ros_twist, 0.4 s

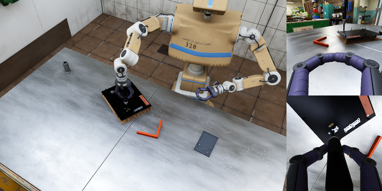R 526 -378 182, 2 6 -100, -17 98 5, 22, tips 0 -18 145, 0 21 146. L 340 36 106, 57 -82 -3, -82 -57 0, 0, tips 0 6 130, 0 -4 130. Base. Camera 1410 -16 1270, -64 -18 -75, -27 96 0

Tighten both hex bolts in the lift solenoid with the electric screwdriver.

right_twist: {linear: {x: -0.004, y: 0.004, z: -0.007}, angular: {x: 0.00, y: 0.00, z: 0.00}}
right_gripper: {position: 0.007}
right_thumb: {thumb_x: 0.000, thumb_y: 0.000, thumb_z: 0.000}
right_index: {index_x: 0.000, index_y: 0.000, index_z: 0.000}
left_twist: {linear: {x: 0.000, y: 0.000, z: 0.000}, angular: {x: 0.00, y: 0.00, z: 0.00}}
left_gripper: {position: 0.000}
left_thumb: {thumb_x: 0.000, thumb_y: 0.000, thumb_z: 0.000}
left_index: {index_x: 0.000, index_y: 0.000, index_z: 0.000}
cmd_vel: {linear: {x: 0.000, y: 0.000}, angular: {z: 0.000}}
